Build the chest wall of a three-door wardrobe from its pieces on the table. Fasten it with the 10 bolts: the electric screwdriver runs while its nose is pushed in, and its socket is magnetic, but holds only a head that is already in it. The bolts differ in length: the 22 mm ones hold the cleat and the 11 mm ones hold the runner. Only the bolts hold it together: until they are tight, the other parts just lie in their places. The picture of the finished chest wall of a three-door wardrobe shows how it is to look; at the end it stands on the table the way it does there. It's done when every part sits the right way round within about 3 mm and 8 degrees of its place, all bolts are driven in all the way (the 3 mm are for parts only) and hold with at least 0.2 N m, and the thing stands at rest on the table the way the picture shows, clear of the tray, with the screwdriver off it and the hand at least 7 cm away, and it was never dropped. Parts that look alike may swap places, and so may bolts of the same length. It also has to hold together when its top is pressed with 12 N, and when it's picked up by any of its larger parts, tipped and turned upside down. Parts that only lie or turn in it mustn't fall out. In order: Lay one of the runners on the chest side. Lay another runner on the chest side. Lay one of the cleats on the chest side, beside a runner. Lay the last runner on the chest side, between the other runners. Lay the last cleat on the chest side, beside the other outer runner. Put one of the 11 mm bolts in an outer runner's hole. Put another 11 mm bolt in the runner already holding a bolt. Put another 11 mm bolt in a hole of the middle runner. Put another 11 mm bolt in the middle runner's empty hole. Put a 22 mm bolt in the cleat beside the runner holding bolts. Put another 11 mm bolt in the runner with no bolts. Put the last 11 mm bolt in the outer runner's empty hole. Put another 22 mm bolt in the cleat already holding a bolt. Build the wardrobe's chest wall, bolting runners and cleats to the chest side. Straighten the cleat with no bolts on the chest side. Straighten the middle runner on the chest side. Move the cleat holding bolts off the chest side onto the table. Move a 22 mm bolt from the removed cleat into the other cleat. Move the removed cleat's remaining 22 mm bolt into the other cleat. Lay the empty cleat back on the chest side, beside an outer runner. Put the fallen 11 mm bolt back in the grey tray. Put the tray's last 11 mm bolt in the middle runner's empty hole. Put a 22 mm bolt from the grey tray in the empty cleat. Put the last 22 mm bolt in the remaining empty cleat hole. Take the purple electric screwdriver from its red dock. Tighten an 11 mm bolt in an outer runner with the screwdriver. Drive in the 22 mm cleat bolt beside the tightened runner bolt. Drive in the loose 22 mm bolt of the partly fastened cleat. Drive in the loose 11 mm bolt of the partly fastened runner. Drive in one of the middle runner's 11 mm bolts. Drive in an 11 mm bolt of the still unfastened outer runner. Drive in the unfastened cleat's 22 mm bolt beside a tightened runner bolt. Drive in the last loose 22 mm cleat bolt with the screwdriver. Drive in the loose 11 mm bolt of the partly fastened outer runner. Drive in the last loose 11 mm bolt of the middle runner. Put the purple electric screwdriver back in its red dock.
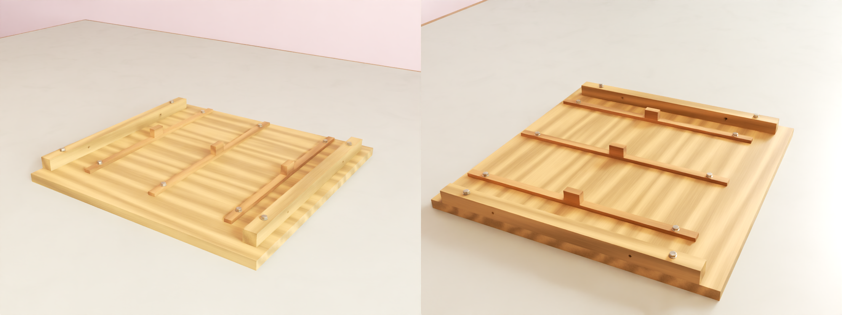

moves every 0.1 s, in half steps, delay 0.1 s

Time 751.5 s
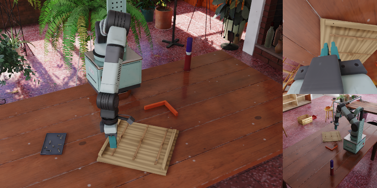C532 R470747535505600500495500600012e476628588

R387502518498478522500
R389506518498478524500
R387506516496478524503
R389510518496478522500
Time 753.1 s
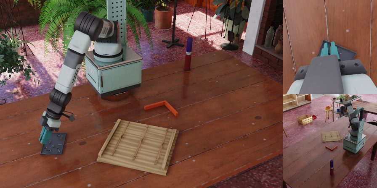C532 R392754547461589475445499583010e447631586

hold
R500500500500500500500
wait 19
R500502500498500502500
R500502500496500506500
R500506500493500513500
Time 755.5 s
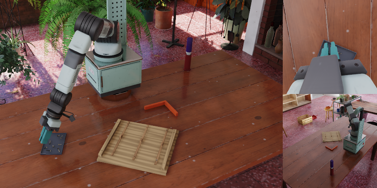C532 R392754547460588474445500583010e447631586

R502508502489502517500
R504510504486502523500
R504510504482502527500
R504510502482500529500
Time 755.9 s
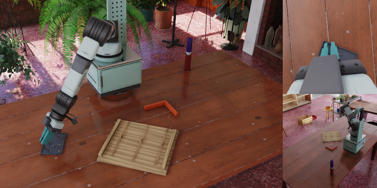C532 R393755547451581468446500584010e458637582

R502510502482500527500
R502510500484500525500
R500510500487502521500
R498510498493502515500
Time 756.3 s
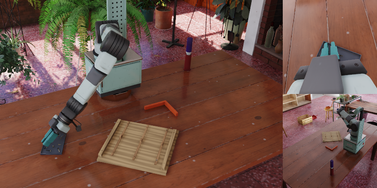C532 R393758547436566459446500584010e475651580

R498508498495500508500
hold
R500502500
hold
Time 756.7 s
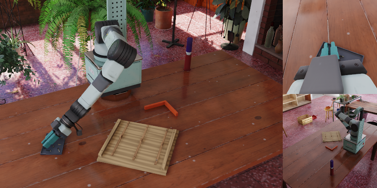C532 R393759547432559456446500584010e481659580

hold
hold
hold
hold
hold
hold
R500500502
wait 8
R500502500
R500504500
hold
